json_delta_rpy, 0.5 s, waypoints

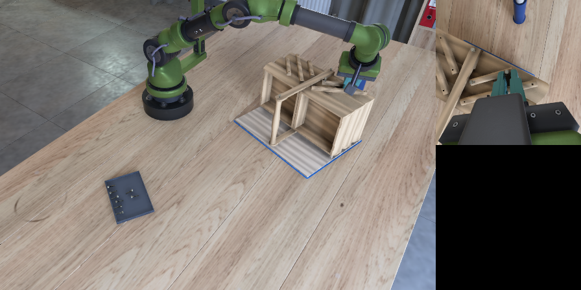R 517 192 945, -18 46 -87, 94 34 -1, 11. Camera 708 -728 1533, -41 59 -69, 82 57 1

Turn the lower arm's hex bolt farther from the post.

{"arm": {"position": {"x": -3.1, "y": 9.1, "z": 7.0}, "rotation": {"roll": -21.3, "pitch": -7.8, "yaw": 1.5}, "grip": 0.21}}
